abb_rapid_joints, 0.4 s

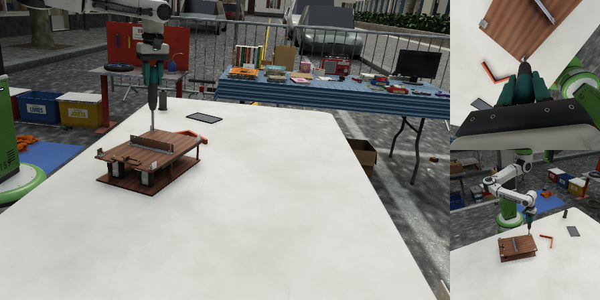R joints 80 81 -100 115 -102 85 90, 674 -133 1013, -1 1 -100, -80 -60 0, 33. Torso joints 540. Base. Camera 1051 -1331 1266, -9 93 -36, 99 13 7
MoveAbsJ [79.8,81.0,-100.5,115.2,-102.1,84.6,90.0], vmax, fine, tool0;
g_MoveTo 32.8;
Set_torso [540.5];
Set_base [0.0,0.0,0.0];

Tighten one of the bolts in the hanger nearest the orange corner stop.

MoveAbsJ [80.1,81.3,-100.0,115.5,-101.4,84.8,89.9], vmax, fine, tool0;
g_MoveTo 0.0;
